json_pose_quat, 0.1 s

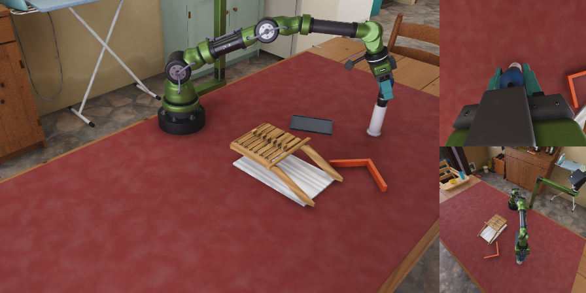R 514 453 161, 32 28 -90, 67 -75 1, 40. Camera 985 -755 771, -59 56 -58, 69 73 1
{"arm": {"position": [0.514, 0.453, 0.161], "rotation": [0.074, -0.911, -0.349, -0.206], "gripper": 0.040}}

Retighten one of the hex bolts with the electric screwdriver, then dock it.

{"arm": {"position": [0.514, 0.453, 0.168], "gripper": 0.000}}
